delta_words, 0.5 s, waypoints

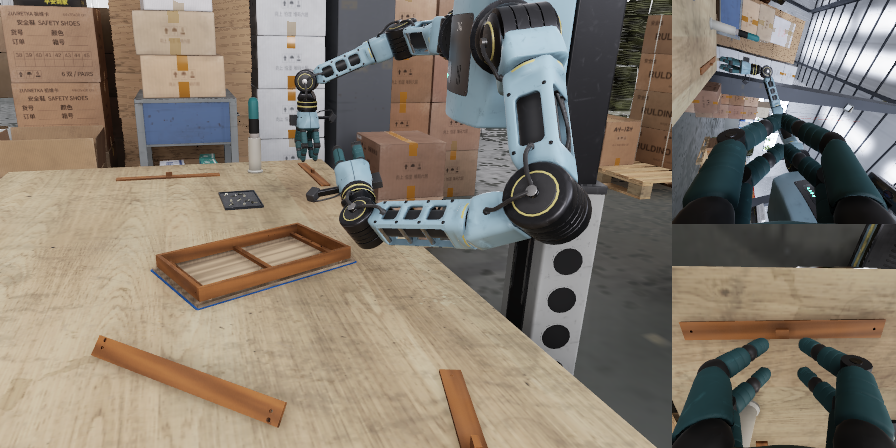R -82 349 1674, 0 100 0, 29 0 -96, 30, tips 19 -23 131, 19 23 131, -19 23 131, -19 -23 131. L 26 223 1090, -12 -34 93, -16 -92 -36, 0, tips 19 2 130, 19 -7 131, -19 -5 130, -19 5 130. Base. Camera 411, 1 32 95, 100 -2 0

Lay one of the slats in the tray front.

R left 1 down 43 away 2 open 1t500500500i500500500m500500500r500500500 L tipaway 0t500475483i500539468m500536469r500464470 B500500500
